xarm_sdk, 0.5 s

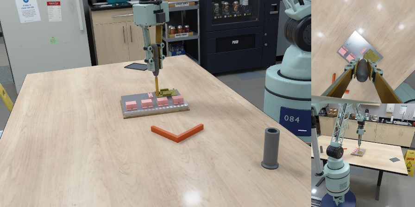R 288 -541 176, 1 1 -100, -94 34 -1, 31. Base. Camera 1488 57 550, -83 -42 -38, -43 90 -6
arm.set_servo_cartesian([287.9, -541.3, 176.0, -179.6, 0.8, -110.0])
arm.set_gripper_position(148)
base.move(0.0, 0.0, 0.0)

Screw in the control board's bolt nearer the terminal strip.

arm.set_servo_cartesian([288.1, -541.4, 178.1, -179.2, 0.2, -108.5])
arm.set_gripper_position(2)
base.move(0.1, 0.1, 0.0)
